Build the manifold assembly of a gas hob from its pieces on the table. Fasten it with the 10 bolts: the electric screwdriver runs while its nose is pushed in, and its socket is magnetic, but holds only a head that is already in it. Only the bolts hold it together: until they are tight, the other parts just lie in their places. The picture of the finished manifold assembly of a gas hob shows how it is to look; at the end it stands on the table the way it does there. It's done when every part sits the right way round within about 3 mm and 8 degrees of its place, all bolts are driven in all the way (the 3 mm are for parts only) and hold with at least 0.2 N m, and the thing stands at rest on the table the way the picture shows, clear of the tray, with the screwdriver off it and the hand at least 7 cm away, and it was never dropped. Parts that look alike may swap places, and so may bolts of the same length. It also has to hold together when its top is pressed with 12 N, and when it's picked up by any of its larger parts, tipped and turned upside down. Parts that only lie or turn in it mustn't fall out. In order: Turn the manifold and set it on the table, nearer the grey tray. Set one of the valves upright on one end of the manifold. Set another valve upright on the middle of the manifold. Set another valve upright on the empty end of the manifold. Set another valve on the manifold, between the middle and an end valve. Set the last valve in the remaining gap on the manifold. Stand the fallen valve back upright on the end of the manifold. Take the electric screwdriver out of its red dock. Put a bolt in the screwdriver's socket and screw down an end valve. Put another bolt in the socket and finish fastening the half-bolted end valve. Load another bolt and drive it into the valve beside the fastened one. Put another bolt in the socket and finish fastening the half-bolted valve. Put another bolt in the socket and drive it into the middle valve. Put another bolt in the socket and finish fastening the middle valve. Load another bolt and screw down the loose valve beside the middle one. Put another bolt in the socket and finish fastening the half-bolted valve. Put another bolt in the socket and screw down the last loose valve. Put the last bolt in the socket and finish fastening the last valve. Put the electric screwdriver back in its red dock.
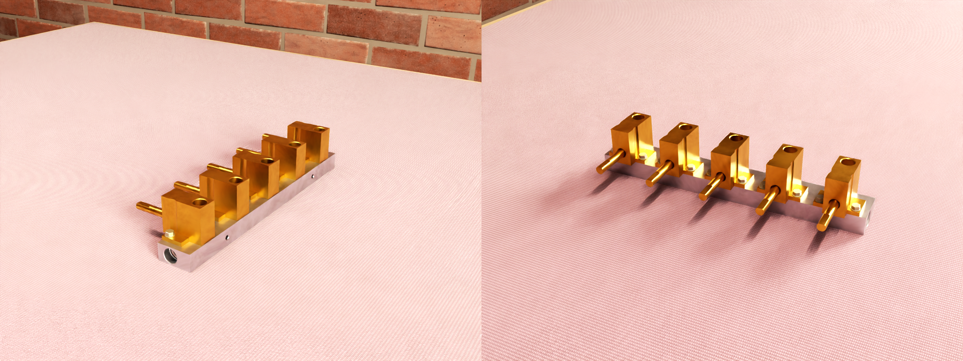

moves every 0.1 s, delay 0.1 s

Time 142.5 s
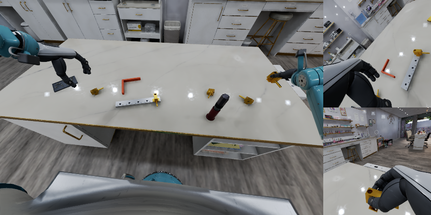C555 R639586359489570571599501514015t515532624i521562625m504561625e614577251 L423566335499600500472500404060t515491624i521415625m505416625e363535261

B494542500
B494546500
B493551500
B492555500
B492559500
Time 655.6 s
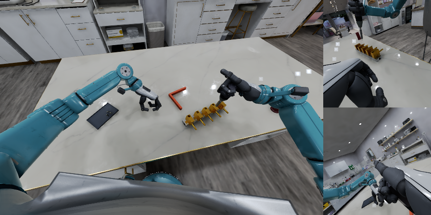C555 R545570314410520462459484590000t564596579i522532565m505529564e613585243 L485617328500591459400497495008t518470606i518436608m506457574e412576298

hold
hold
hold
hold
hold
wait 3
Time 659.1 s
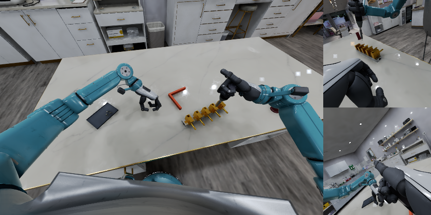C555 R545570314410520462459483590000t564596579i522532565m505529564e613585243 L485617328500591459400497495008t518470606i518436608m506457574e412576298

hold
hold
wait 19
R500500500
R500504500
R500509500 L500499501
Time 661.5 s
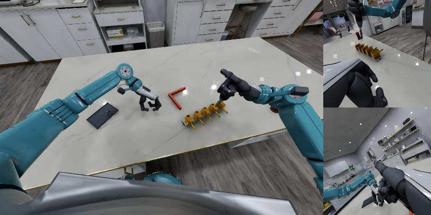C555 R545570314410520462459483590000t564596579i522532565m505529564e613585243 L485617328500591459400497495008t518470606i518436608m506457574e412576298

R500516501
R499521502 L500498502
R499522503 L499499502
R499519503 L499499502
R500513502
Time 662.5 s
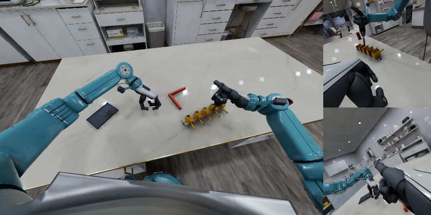C555 R545583315410520462459483590000t564596579i522532565m505529564e609589242 L485617329500591459400497495008t518470606i518436608m506457574e412576299

hold
hold
hold
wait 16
R500500500 L499500500501501499500i500503500
R502502501 L496500500501504499500t500498500
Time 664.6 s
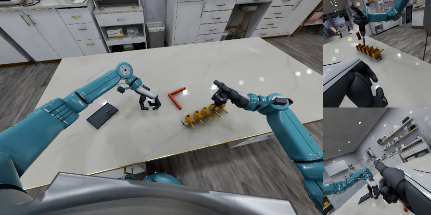C555 R545583315410520462459483590000t564596579i522532565m505529564e609589242 L485617330500591459400498495008t518469606i518437608m506457574e412576299

R503504503500499499500 L491501501502508498500i500501500
R505506506500499500500 L486502501502512497500t500496498i501506497m500500499
R505507506 L482503501503516497500t501491495i502511494m500500497
R504507504500500500500 L480503502504517496500t500502500i500499500m500500499
R502505502 L480503503504517496500t500503502i499495502m500500502
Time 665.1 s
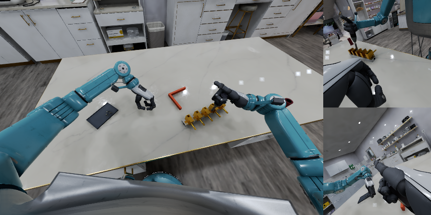C555 R547586317410519461458484589000t564596579i522532565m505529564e607590244 L477618330496593464402503518000t518463604i519445605m506457572e412575300

R500503500 L480503502503517497500i499494503m500500502
R500502499500500499500 L481504501503518497500m500500502
R500502498 L481505501503518497500
R499502498 L481506501503518497500
R498502498 L480505501504518497500
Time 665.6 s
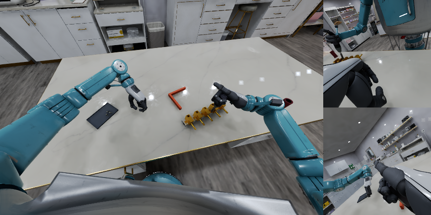C554 R547587317410519461458484589000t564596579i522532565m505529563e607590244 L466620332492595471413507548005t518467606i518439608m506457574e414573301

R499502498499500500500 L479504502504517496500
R502500501497500502500 L479504502503517496500
R505498505495500504500 L480504503503517497500
R508496511492500505500 L481504503504518497500e498490505
R510495515490500507500 L480503503504518497500e495486505
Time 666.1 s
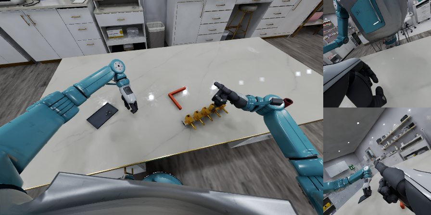C554 R549586319409514460458487590000t564596579i522532565m505529563e607590246 L455623333491598481433509574005t518467606i518439608m506457574e413570303

R511496517489500507500 L480503503503517497500
R511498516490500507500 L480503503503517497500e496488504
R509498513492500506500 L481503502504518496500
R506499509494501504500 L481503501504517496500e492489502
R503500504 L481504500503517497500
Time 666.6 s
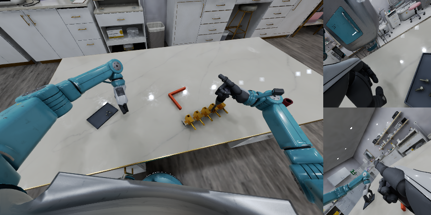C554 R553583326409500459460496591000t564596579i522532565m505529563e605589252 L445625335493599489461507592005t518467606i518439608m506457574e410565304

L480503501503517497500e492490501
L480503501503518496500
R500499500 L480502502504517496500
L481503501504517497500
L481504501503516497500
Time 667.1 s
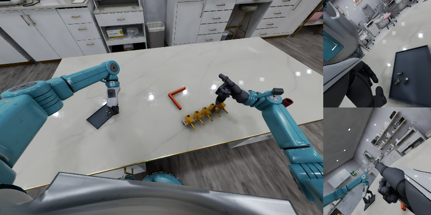C555 R554583326408498460460496592000t564596579i522532565m505529563e605589252 L434626336498600497491502600005t518467606i518439608m506457574e406561304

L485504501502513497500
L489503501502509498500e495495499
hold
hold
hold
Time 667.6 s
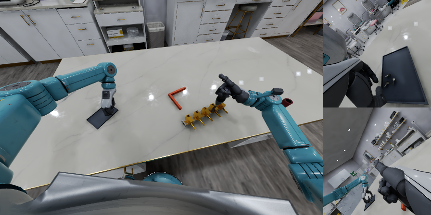C555 R554583326408498460460496592000t564596579i522532565m505529563e605589252 L430627336501600500506500600005t518467606i518439608m506457574e403560303

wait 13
Lt500501500i500498500
hold
hold
hold
hold
hold
hold
hold
L499501499
R500500500 L497503499500501500500
R499502500 L496506499500502501500
R499504500 L494509499500503501500
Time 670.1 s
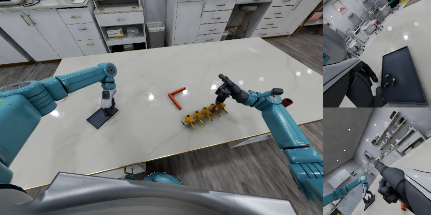C555 R554584326408498460460496592000t564596579i522532565m505529563e605589252 L429628336500600500506500600006t518468606i518437608m506457574e403561303

R500505500 L493511498501503500500
R500505500 L495510499501502500500
R500506500 L498508499
R500506500 L500506500
R499506500 L499504501
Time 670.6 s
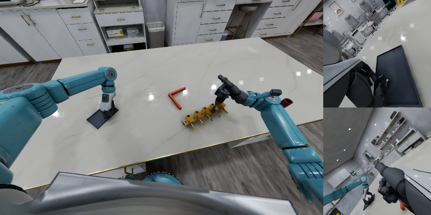C554 R554585326408499460460496592000t564596579i522532565m505529563e605589252 L427633336500600501510499600006t518468606i518437608m506457574e403562302

hold
R499506500 L500502501
R500507499 Li499500501
R500508499
R500508499
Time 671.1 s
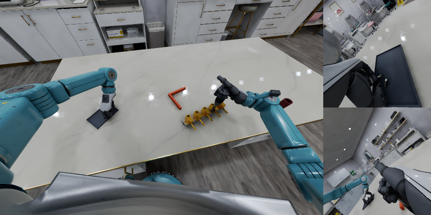C554 R553586326408500460460495592000t564596579i522532565m505529563e605590252 L427633336500600501510500600006t518468606i518437607m506457574e404562303

R500509500
R500509500
R500509500
hold
hold
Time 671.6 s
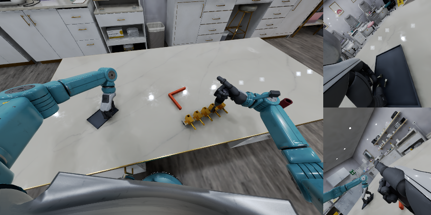C554 R553586326408501460460495591000t564596579i522532565m505529563e605590252 L427633336500600500510500600006t518468606i518437608m506457574e404562303

hold
hold
hold
Lt500497500i500503501
Lt500495500i501505500
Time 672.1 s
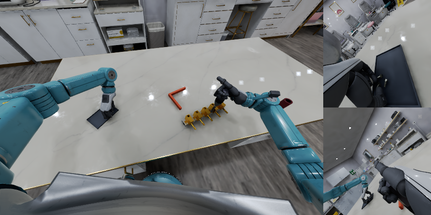C554 R553587326408501460460495591000t564596579i522532565m505529563e605590252 L427633336500600500510500600006t518468606i518437608m506457574e404562303

Lt500499500i500501500
Lt500498499i500502499m500500499
Lt500497498i500504498m500500497
Lt500495498i501505498
Lm500500497
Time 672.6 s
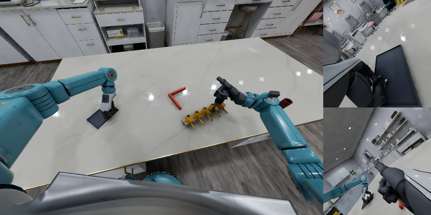C554 R553587326408501460460495591000t564596579i522532565m505529563e604590252 L427633336500600500510500600000t518463605i518441607m506457572e404562303

Li500503499m500500497
Lt500498499i500503499m500500497
L501503501m500500497
Lt500498500i500502500m500500497
Lm500500497
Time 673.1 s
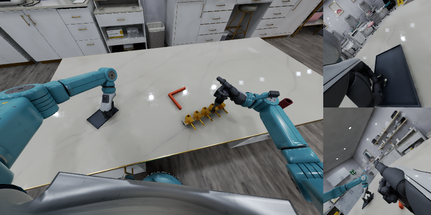C554 R553587326409501460460495591000t564596579i522532565m505529563e604590252 L427634336500600501510499600000t518460604i519445605m506457568e404563303

L501503501500500500500m500500497
L501503502t500499500i500501501
L501504504i500500501m500499499
L501504506t500501500i500500501m500499501
L501503506i500499501m500500503
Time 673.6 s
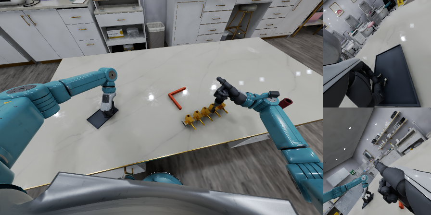C554 R553587326408501460460495591000t564596579i522532565m505529563e604590252 L427634337500600500510500599000t518460605i519445606m506456564e405563303

Lm500500504
L501503502t500502501m500500504
Lt500503502i499498502m500500507
Lt500501501
L501504501t500499500i499500501m500500503
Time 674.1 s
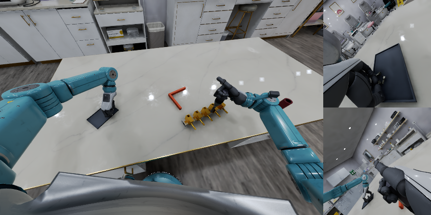C554 R553587326408501460460495591000t564596579i522532565m505529563e604590252 L427634338500600500510500600000t518462605i519444606m506456572e406563304

Lt500496499i500502500m500500498
Lt501495498i501503499m500500497
L501503501m500500497
Li500503500m500500497
Lm500500497
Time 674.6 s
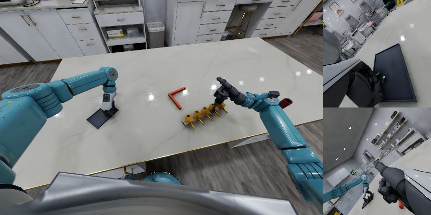C554 R553587326408501460460495591000t564596579i522532565m505529563e604590252 L427634338500600500510500600000t518460605i519445606m507456570e406563304

Lm500500497
Lm500500497
Lm500500497
Lm500500497
Le507533488
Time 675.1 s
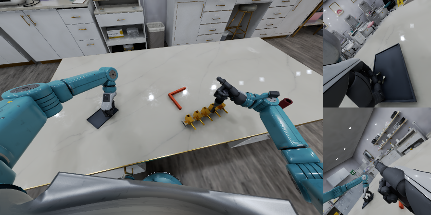C554 R553587326408501460460495592000t564596579i522532565m505529563e604590252 L427634338499600500510500600000t518460605i519445606m507456565e406563304

Lt500494497i501505498m500499498
L498502499t501489494i502509495m500499500
L498501500t501488493i502510494m500499500
L499498500m500499500e496495501
L500494501t501490494i500511494m500500499
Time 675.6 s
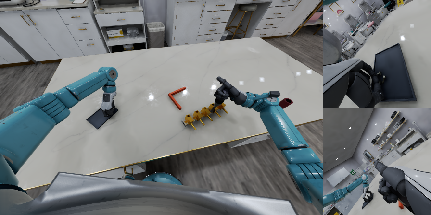C554 R553587326408501460460495592000t564596579i522532565m505529563e604590252 L427634338500600501510500600000t518458604i520445606m507455564e407570301

L500489501t501492496i500509495e494489503
L500486501t501495498i499506497m500500501
L501488501t501498499i499503498m500501502e495488503
L502492500m500501503
L501496500m500501503
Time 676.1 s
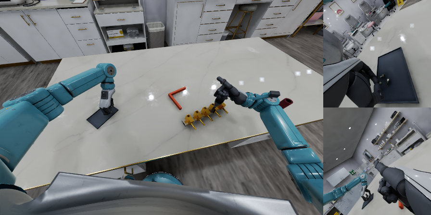C554 R553587326408501460460495592000t564596579i522532565m505529563e604590252 L427628338500600501510499600000t517459605i519445607m507456565e405565302

Lt501496498i501505497
Lt501495498
Li501506497
Lt501494497
Li501507496
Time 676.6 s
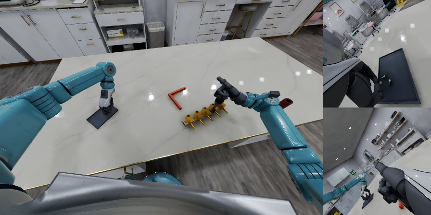C554 R553587326408501460460495592000t564596579i522532565m505529563e604590252 L427627338500600501510499600000t518459605i519446607m507456567e404565302

Lt501493496i501508495m500499500
Lt502492496i502508495m500499499
Li502509495
Lt502491495i502509494
Li501510494m500500499
L502500500500499500500t501490494i501510493
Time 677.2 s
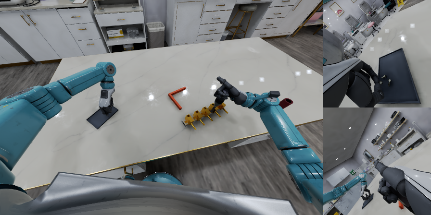C554 R553587326408501460460495592000t564596579i522532565m505529563e604590252 L427627338500600501510499600000t518459606i520446607m507455566e404565302

R500504499 L504500500499497501500i501511493m500500499e502497502
R500500499499500501500 L509501499498493502500t502489494m500500499e505495505
R500496500 L515502499498489503500i503512492m500500499
R499490500500499500500 L520502499497486503500t502488493m500500498e512497507
R498483500501499499500 L524502498496484503500e514495508
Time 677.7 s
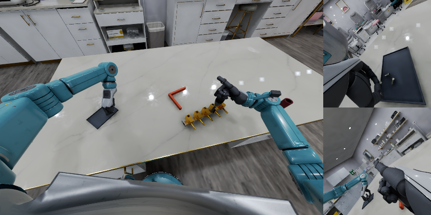C554 R553585325408501460460496591000t564596579i522532565m505529563e605589251 L432628337497600498498502600000t518459606i519446607m507455564e408563304

R495477496503498498500 L525501498496483504500
R489480491505497497500 L525501497496482504500e513500506
R484487487508495496500 L525501497496482504500
R479494483511492495500 L525501498496483504500i503512491
R476500480513491493500e500499501 L525502497496483504500
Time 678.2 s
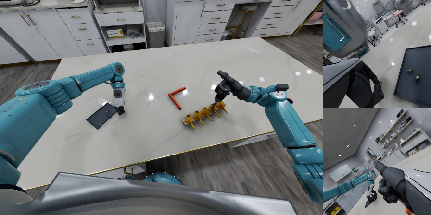C555 R547577321411509454454490588000t564596579i522532565m505529563e606588251 L445628335491599489466508594000t518459606i519446607m507455563e415563307

R474504478514490492500 L525503497496482504500
R472508477514490492500 L524502498497482504500
R470510477514490493500 L524502498497483504500
R470511476514490493500 L525502498496483504500
R471513475514489492500 L526503499496482504500
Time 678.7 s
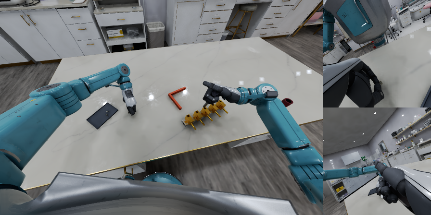C555 R533582309423532444437477574000t564596579i522532565m505529563e604590252 L458629334488597479438509578000t518459606i519446607m507455563e420566307

R471515475514489492500 L526503499496482504500
R471516476515490492500 L525502498496482504500
R471518475515490492500 L524502498497483504500
R471519474514490492500 L524503498497483504500
R470520475514490492500 L524503497496482503500
